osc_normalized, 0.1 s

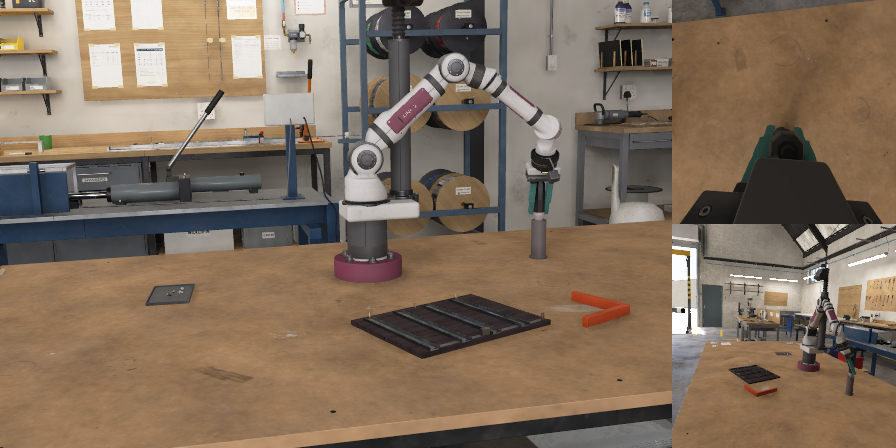R -47 479 130, -41 11 -90, 26 96 0, 27. Camera 1698 -378 447, -97 17 -18, 18 98 -3

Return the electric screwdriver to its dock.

[0.006, 0.001, -0.008, 0.000, 0.000, 0.000, 1.00]
